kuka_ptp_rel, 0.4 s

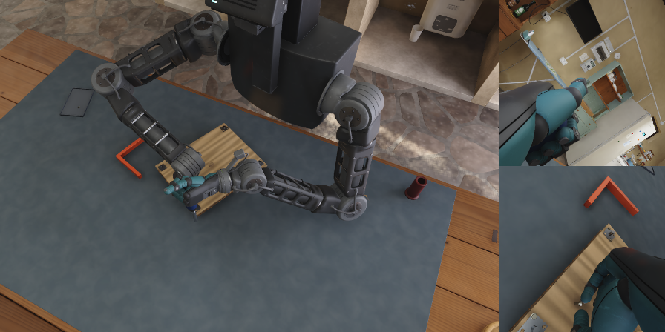R joints 72 36 -97 118 -103 100 -2, 345 -109 53, -13 33 -93, -13 -94 -32, 3, tips 17 34 107, 18 60 108, 6 44 74, -10 40 66. L joints 10 17 -36 132 3 -34 107, 463 -58 346, 24 -97 7, -97 -25 -6, 0, tips 55 -100 78, 22 -32 64, 5 -31 65, -11 -29 63. Torso joints 313. Base. Camera 742 409 1172, -44 -32 -84, -59 81 0

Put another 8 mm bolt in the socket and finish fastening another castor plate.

R: PTP_REL {A1 13.94, A2 -10.30, A3 -18.74, A4 6.50, A5 -7.22, A6 1.86, A7 -1.02}
R: GRIP(3.1)
L: PTP_REL {A1 1.06, A2 -0.27, A3 0.09, A4 0.56, A5 0.48, A6 -1.55, A7 0.09}
SET_torso({t1 -8.6})
